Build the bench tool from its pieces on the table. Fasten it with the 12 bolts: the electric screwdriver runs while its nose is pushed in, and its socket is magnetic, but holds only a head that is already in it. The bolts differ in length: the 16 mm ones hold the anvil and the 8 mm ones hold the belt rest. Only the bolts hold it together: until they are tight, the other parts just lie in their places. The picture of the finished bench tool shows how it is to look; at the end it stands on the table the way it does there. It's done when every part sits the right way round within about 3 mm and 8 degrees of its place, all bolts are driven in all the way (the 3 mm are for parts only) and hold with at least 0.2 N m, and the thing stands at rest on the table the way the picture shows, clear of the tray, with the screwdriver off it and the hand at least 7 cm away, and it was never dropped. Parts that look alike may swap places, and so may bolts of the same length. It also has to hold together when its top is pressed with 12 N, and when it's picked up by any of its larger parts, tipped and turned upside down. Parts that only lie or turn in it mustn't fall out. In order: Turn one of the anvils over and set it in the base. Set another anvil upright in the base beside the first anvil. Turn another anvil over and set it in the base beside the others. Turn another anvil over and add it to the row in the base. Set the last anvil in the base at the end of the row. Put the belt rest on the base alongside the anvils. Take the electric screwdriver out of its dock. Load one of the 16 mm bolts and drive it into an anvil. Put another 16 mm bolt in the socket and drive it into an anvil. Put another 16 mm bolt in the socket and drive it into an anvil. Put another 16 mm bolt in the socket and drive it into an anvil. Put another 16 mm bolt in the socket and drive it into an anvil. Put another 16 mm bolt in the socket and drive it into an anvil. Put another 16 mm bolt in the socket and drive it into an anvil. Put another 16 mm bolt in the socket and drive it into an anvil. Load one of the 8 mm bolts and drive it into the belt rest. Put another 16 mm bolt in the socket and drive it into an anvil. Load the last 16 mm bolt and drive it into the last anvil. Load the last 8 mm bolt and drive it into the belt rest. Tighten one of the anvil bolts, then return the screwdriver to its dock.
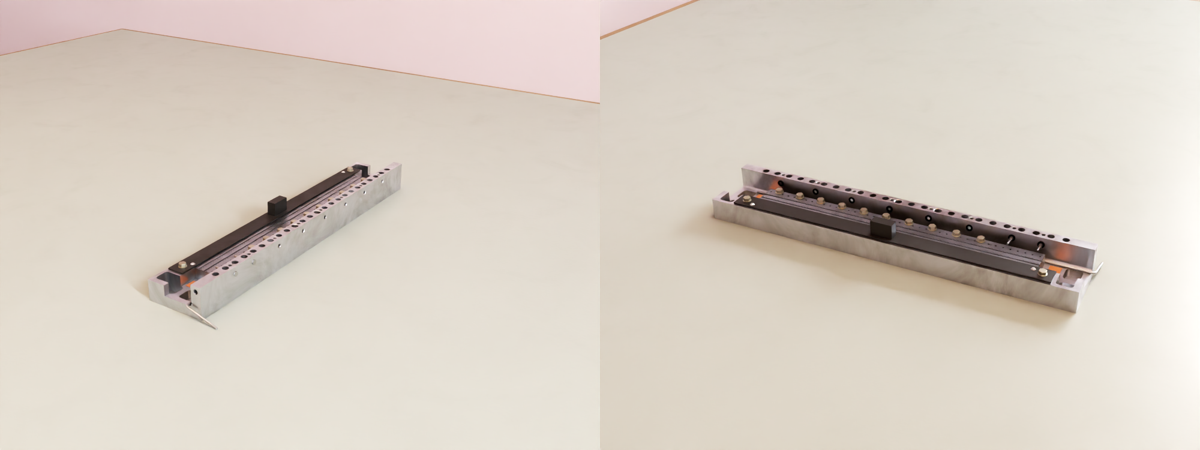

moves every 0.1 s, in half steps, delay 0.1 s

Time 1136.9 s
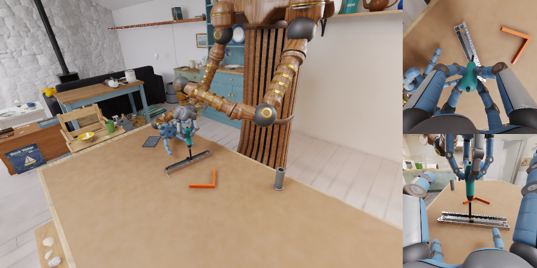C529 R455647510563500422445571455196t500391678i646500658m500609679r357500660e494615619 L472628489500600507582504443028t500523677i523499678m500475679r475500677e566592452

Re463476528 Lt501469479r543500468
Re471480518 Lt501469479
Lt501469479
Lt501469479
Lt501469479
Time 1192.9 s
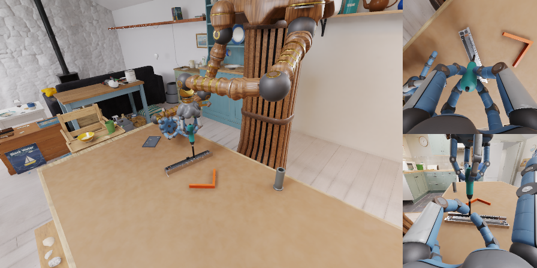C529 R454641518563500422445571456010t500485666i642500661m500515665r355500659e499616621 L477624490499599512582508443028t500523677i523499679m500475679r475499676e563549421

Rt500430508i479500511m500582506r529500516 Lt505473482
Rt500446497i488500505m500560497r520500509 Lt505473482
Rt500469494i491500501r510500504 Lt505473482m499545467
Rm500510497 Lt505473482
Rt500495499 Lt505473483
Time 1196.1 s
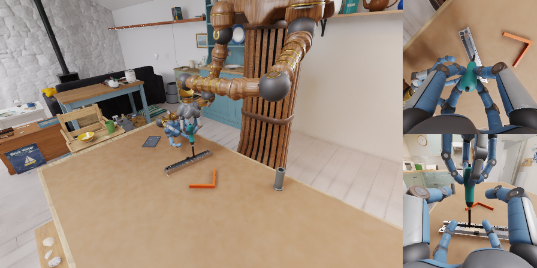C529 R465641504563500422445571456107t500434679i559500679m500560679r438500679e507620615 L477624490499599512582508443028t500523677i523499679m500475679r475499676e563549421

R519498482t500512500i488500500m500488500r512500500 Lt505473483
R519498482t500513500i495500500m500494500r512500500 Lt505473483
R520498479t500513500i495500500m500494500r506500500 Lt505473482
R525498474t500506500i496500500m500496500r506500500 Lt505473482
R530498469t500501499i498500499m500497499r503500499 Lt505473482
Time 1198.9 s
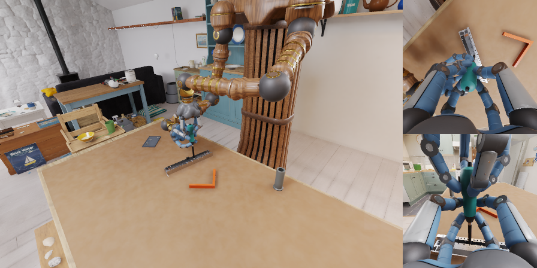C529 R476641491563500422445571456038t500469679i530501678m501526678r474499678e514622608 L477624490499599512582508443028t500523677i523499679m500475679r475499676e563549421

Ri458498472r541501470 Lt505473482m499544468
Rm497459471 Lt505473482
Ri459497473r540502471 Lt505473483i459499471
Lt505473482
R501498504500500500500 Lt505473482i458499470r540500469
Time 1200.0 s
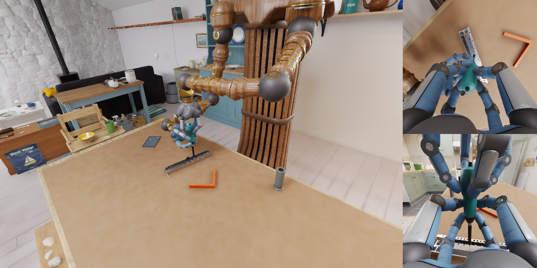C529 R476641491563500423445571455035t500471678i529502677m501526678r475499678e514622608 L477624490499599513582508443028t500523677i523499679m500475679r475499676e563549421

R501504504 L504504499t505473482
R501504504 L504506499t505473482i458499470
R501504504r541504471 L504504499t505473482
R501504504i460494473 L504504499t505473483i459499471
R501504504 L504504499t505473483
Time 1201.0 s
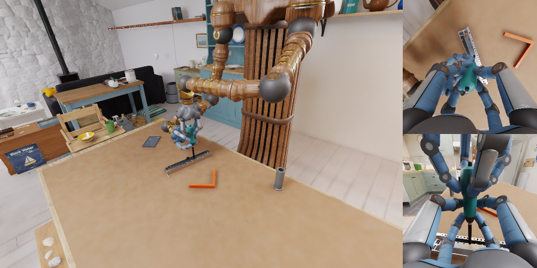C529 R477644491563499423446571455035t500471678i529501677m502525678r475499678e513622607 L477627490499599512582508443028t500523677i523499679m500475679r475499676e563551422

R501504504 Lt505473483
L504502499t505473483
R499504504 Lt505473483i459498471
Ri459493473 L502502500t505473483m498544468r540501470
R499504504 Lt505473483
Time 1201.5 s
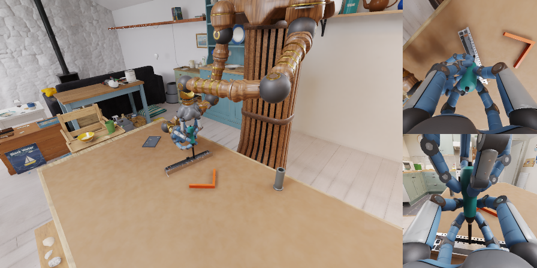C529 R477644491563499423446571455035t500471678i529501677m502525678r475499678e513622607 L477627490499599512582508443028t500523677i523498679m500475679r475499676e563551422

Rm493459471 Lt505473483
Rr540506471 L504504499t505473483
Lt505473482i458499470
R501504504 Lt505473483i459499471
R499504504 L502502500t505473483
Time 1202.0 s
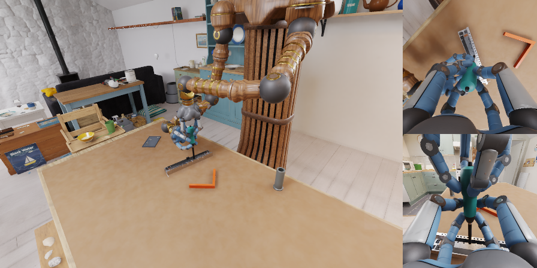C529 R477644491563499423446571455035t500471678i529501677m502525678r475499678e513622607 L477627490499599512582508443028t500523677i523498679m500475679r475499676e563551422

R499504504t501531481 Lt505473483
Rt501531481i459492472m492460471 Lt505473483
Rt501531481 L504504499t505473483
R501504504t501531481r540507471 Lt505473483
Rt501531481 Lt505473483
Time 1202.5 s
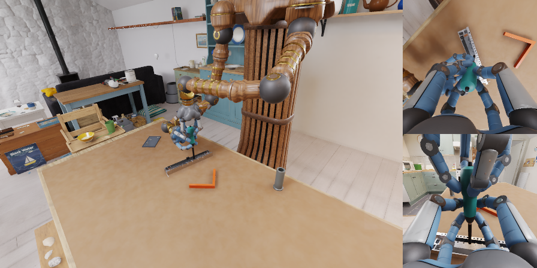C529 R477644491563499423446571455035t500471678i529501677m502525678r475499678e513622607 L477628490499599512582508443028t500523677i523498679m500475679r475499676e563551422

R499504504t501531481 L502502500t505473483
Rt501531481 Lt505473483
R499504504t501531481m491460471 L502502502t505473483
Rt501531481i459491472 Lt505473483
R501506504t501531481 L504504499t505473483i458498470
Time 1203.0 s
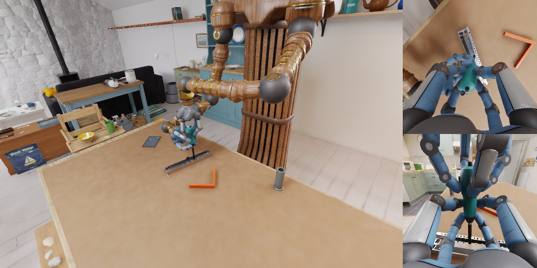C529 R477645491563499423446571455035t500470678i529501677m501525678r475499678e513622607 L477628490499599512582508443028t500523677i523498679m500475679r475499676e563551422

Rt501531481 Lt505473483
R499504504t501531481 Lt505473483i459498471
R499504504t501531481 Lt505473483
Rt501531481r540508471 Lt505473483
Rt501531481 Lt505473483
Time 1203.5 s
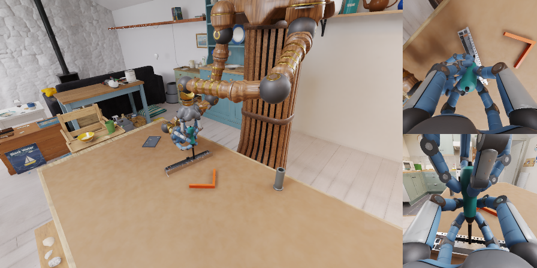C529 R477645491563499423446571455035t500470678i529501677m502525677r475499678e513622607 L477628490499599512582508443028t500523677i523498679m500475679r475499676e563552422

R499506504t501531481m490460471 L502504500t505473483
Rt501531481 Lt505473483
Rt501531481i459490472 Lt505473483
Rt501531481 Lt505473483
Rt501531481 Lt505473483
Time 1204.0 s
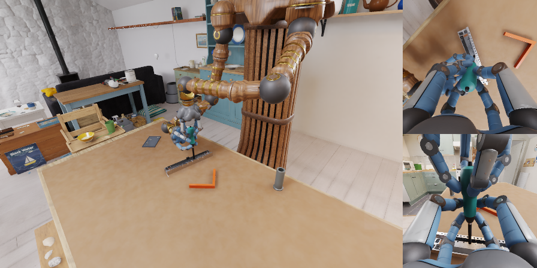C529 R477645491563499423446571455035t500470678i529501677m501525677r475499678e513622607 L477628490499599512582508443028t500523677i523498679m500475679r475499676e563552422

Rt501531481 Lt505473483
Rt501531481 Lt505473483
Rt501531481r540509471 L502504502t505473483
Rt501531481m489460471 Lt505473483
R501506504t501531481 Lt505473483
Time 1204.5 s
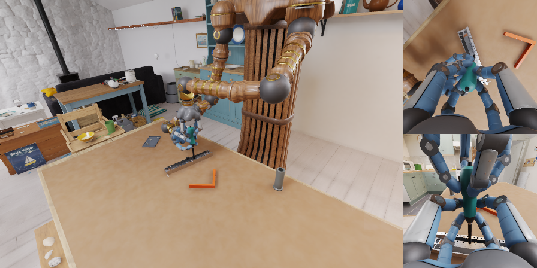C529 R477645491563499423446571455035t500470678i529501677m501525678r475499678e513622607 L477628490499599512582508443028t500523677i523498679m500475679r475499676e563552422

Rt501531481 Lt505473483i458498470
R499504504t501531481i459489472 L504504499t505473482i457499468
Rt501531481 Lt505473482i457499469
R499506504t501531481 Lt505473483i459499470
Rt501531481 Lt505473483i459499471
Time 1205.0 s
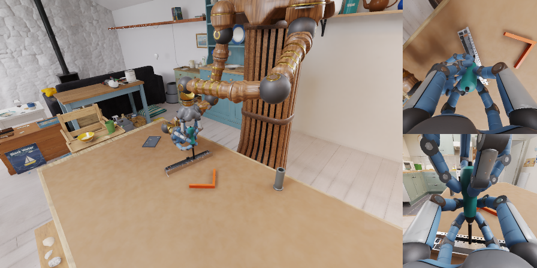C529 R477645491563499423446571455035t500471678i529501678m502525678r475499677e512622607 L477629490499599512582508443028t500523677i523498679m500475679r475499676e563552422

Rt501531481m488460471 Lt505473483i458499470
Rt501531481 Lt505473482
Rt501531481 Lt505473483
R499504504t501531481r540510472 Lt505473483r540500470
Rt501531481r540510471 Lt505473483
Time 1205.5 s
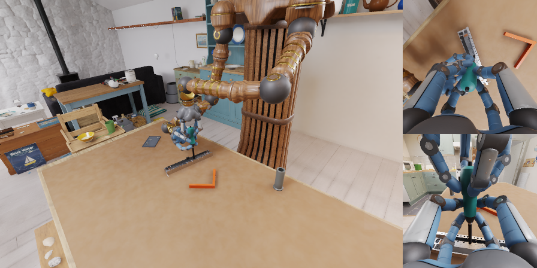C529 R477645491563499423446571455035t500471678i529501678m502525678r475499677e513622607 L477629490499599512582508443028t500523677i523498679m500475679r475499676e563552422

Rt501531481i459488471 Lt505473483
Rt501531481 Lt505473483
Rt502531481m487460471 Lt505473483
Rt502531481 Lt505473483
Rt502531481e575516380 Lt505473482e564828715
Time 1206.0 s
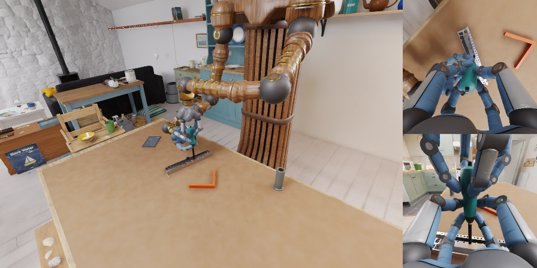C529 R477645491563499423446571455035t500471678i529501678m502525678r475499677e513622607 L477629490499599512582508443028t500523677i523498679m500475679r475499676e563552422

Rt501523488i468492481m491469480r530506481 L502502500t505473482i458500470
Rt500507497i491497497m499491496r510504496 Lt500472481i459502468m501545466r541500472
Rt500499500i502499502m502501500r501501500 Lt500472482i459502468m502545466
Rt500499500i503500501m501501500r500500499
Rt500499500i503500501m500502500r499500499
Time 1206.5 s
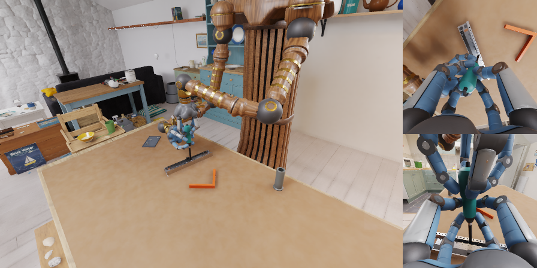C529 R473642488564499423444567452039t500468678i529501677m502527678r472498678e514623598 L473626490497599511580509441028t500522676i523498679m499475679r474500675e567581439

Rt500499499i504499500m500502500r499501499 Lr540501474
Rt500495499i507499500m499509500r492501500
Rt500487500i513499501m498518500r485501501 Lr539501475
Rt500486500i513499501r484501501 Lt500471481m500544468r540500473
Rt500493501i510499501m499511501
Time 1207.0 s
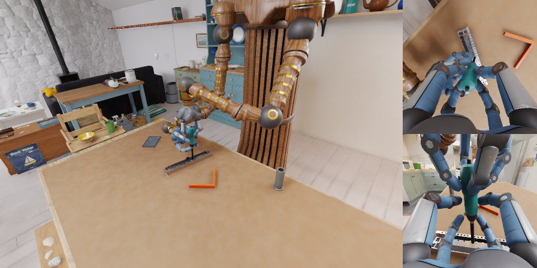C529 R476646491563500422445571455062t500458678i540500678m501539678r462499678e523624592 L477628490498599512582508443028t500523677i523500679m500476678r475500676e571593449

Ri504500501m499504501
Ri501500500 Lm500543468
Li459501469m501543468r542499471
L502504500498500500500i459502470
R500500502r499500500 Li460503470m503544467
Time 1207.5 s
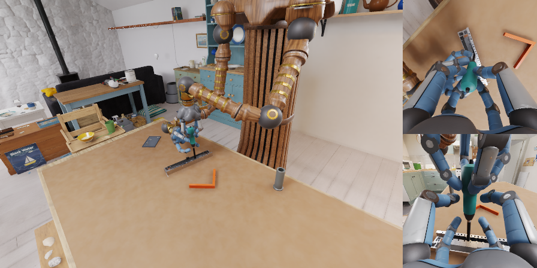C529 R476646491563500422445571455073t500454679i546500679m500546679r454500679e523624592 L477628490499599512582508443028t500523677i523499678m499475679r474500676e571593449

R496500509i501500500 Lr542498470
R489498517t500497500i503500500m500502500r497500500
R480498529
R470496541m500503500 Lm500544467
R458496554t500497500i503500500m500504500r497500500
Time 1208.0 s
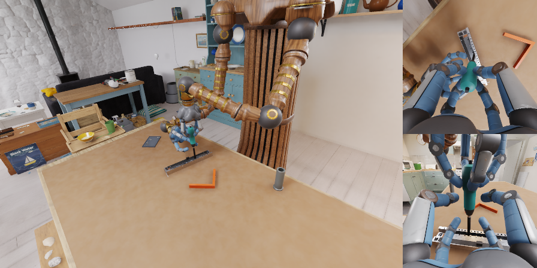C529 R473646496563500422445571456077t500451679i548500679m500548679r452500679e522624593 L477629490499599512582507443028t500523677i524500678m501475679r475499676e571593449

R453498559i503500500
R456500554t500496500i505500500m500505500r495500500 Lr541500470
R465500546i503500500m500503500r497500500
R473498536t500497500i503500500m500503500r496500500
R483496526i502500500m500502500 Li459500470r542500470
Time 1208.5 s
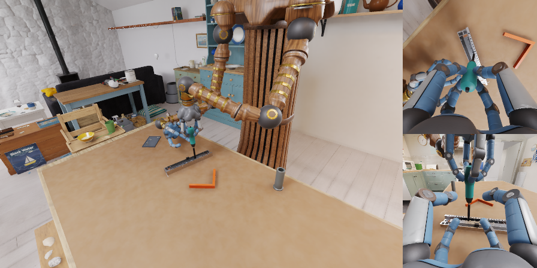C529 R461646510563499422445571455087t500447679i553500679m500553679r447500679e515623594 L477629490499599512582507443028t500523677i523500678m501475679r475499676e571593449

R492498512 L502502502
hold
R502498500
hold
hold
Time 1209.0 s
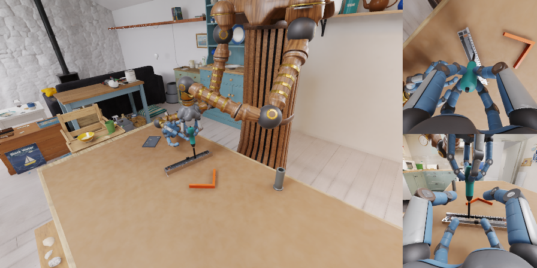C529 R459646513563500422445571455090t500446679i555500679m500555679r445500679e513623595 L477628490499599511582507443028t500523677i524500678m501475679r475499676e571593449

Li459501471
Lt500472482i459500471m499544467r542500469
hold
hold
hold
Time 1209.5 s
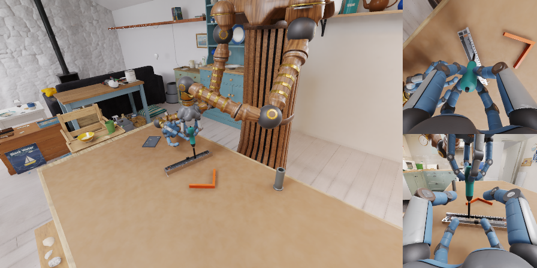C529 R459646513563500422445571455090t500446679i555500679m500555679r445500679e513622595 L477628490499599512582507443028t500523677i524501678m502475679r475499676e571593449

hold
hold
Lr542501469
Li459499471
Lm498544468
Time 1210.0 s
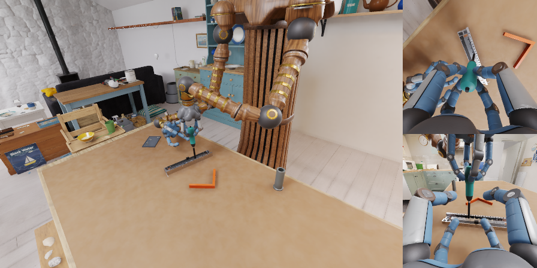C529 R459646513563500422445571455090t500446679i555500679m500555679r445500679e513622595 L477628490499599512582507443028t500523677i524500678m501475679r475499676e571593449

hold
hold
Lr542501468
hold
Li460500472
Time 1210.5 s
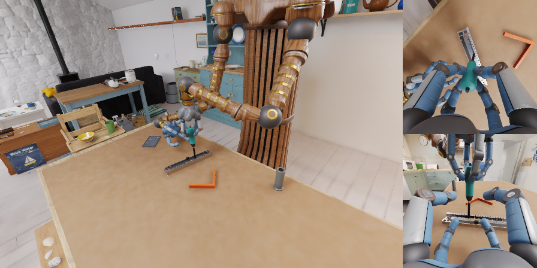C529 R459646513563500422445571455090t500446679i555500679m500555679r445500679e513622595 L477628490499599511582507443028t500523677i524500678m501475679r475499676e571593449

Lm499544467
hold
hold
hold
hold
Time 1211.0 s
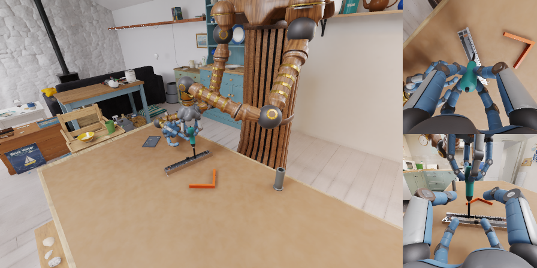C529 R459646513563500422445571455090t500446679i555500679m500555679r445500679e513622595 L477628490499599512582507443028t500523677i524500678m501475679r475499676e571593449

Lr543501468
hold
Lr543501467
hold
hold
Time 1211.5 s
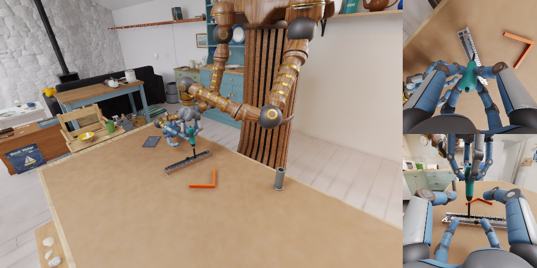C529 R459646513563500422445571455090t500446679i555500679m500555679r445500679e513622595 L477628490499599512582507443028t500523677i524500679m501475679r475499676e571593449

Li460499472
Lm498544467
hold
hold
hold
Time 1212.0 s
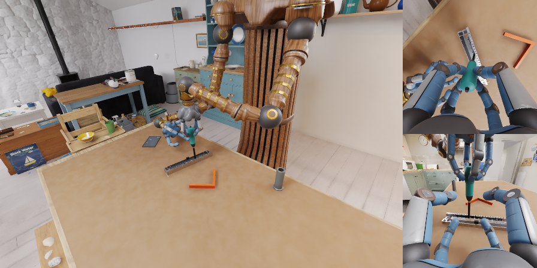C529 R459646513563500422445571455090t500446679i555500679m500555679r445500679e513622595 L477628490499599512582507443028t500523677i524500679m501475679r475499676e571593449

hold
hold
hold
hold
Lr543501466
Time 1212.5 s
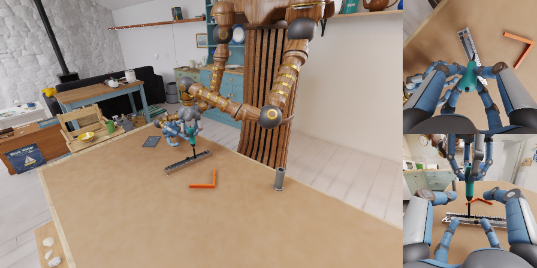C529 R459646513563500422445571455090t500446679i555500679m500555679r445500679e513622595 L477628490499599511582507443028t500523677i524500679m501475679r475499676e571593449

hold
hold
hold
Li460499473
hold
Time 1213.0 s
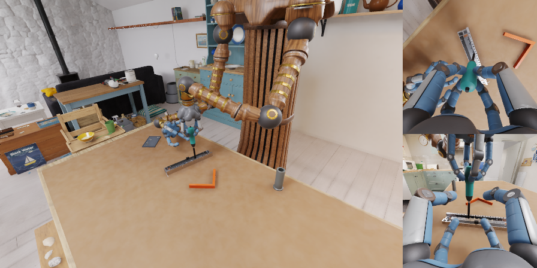C529 R459646513563500422445571455090t500446679i555500679m500555679r445500679e513622595 L477628490499599512582507443029t500523677i524499679m501475679r475499676e571593449

hold
Lr543501466
hold
hold
hold
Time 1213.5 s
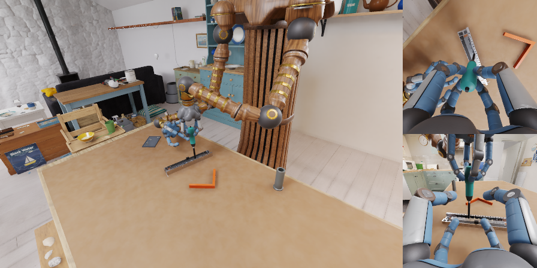C529 R459646513563500422445571455090t500446679i555500679m500555679r445500679e513622595 L477628490499599512582507443029t500523677i524500679m501475679r476499676e571593449

hold
hold
hold
hold
Li460500472
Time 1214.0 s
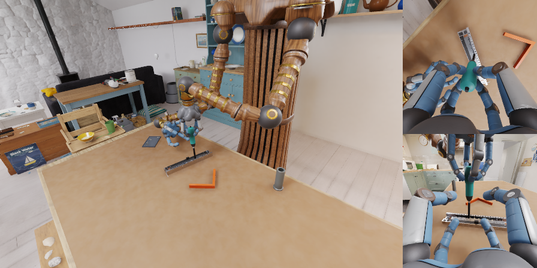C529 R459646513563500422445571455090t500446679i555500679m500555679r445500679e513622595 L477628490499599512582507443029t500523677i524499679m501475679r476499676e571593449

hold
hold
hold
hold
Li460499472
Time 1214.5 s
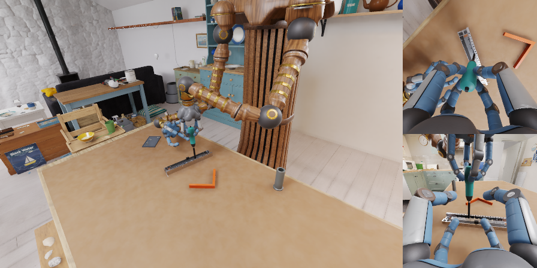C529 R459646513563500422445571455090t500446679i555500679m500555679r445500679e513622595 L477628490499599512582507443029t500523677i524500679m502475679r476499675e571593449

hold
hold
Lr543501466
hold
hold
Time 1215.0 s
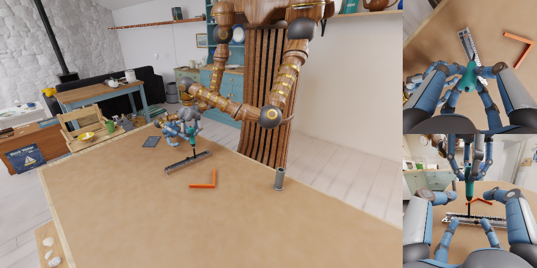C529 R459646513563500422445571455090t500446679i555500679m500555679r445500679e513622595 L477628490499599512582507443029t500523677i524500679m501475679r476499675e571593449

Lt500472482
hold
hold
hold
hold
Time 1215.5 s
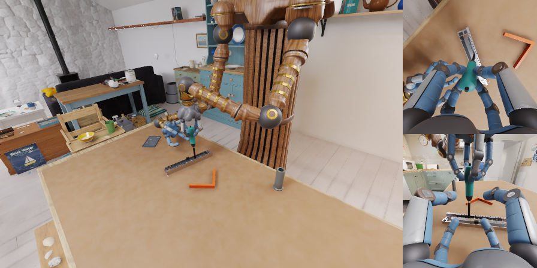C529 R459646513563500422445571455090t500446679i555500679m500555679r445500679e513622595 L477628490499599512582507443029t500523677i524500679m501475679r476499675e571593449

hold
hold
hold
hold
hold
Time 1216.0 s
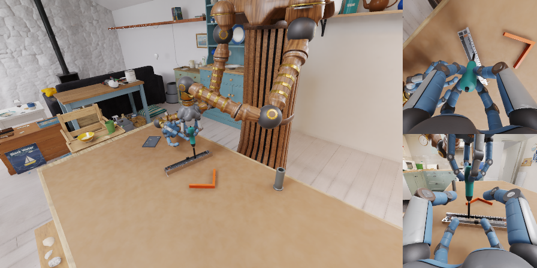C529 R459646513563500422445571455090t500446679i555500679m500555679r445500679e513622595 L477628490499599512582507443029t500523677i525500679m502475679r476499675e571593449

hold
hold
hold
hold
hold
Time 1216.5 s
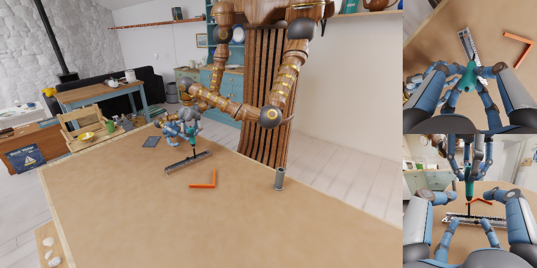C529 R459646513563500422445571455090t500446679i555500679m500555679r445500679e513622595 L477628490499599512582507443028t500523677i525500679m501475679r476499675e571593449

hold
hold
hold
Lm499545467r543500466
hold
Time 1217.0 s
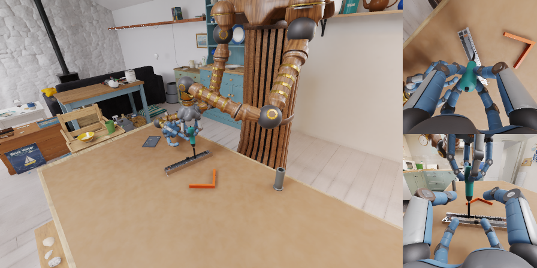C529 R459646513563500422445571455090t500446679i555500679m500555679r445500679e513622595 L477628490499599512582507443029t500523677i525499679m501475679r476499675e571593449

hold
hold
hold
hold
hold
